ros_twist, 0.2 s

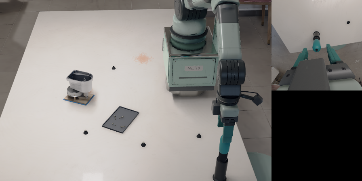R -33 579 215, -3 1 -100, -1 -100 -1, 66. Camera 282 1589 1091, -2 -82 -57, -100 4 -1

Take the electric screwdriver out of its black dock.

twist: {linear: {x: -0.023, y: 0.006, z: -0.052}, angular: {x: -0.01, y: -0.07, z: 0.05}}
gripper: {position: 0.066}
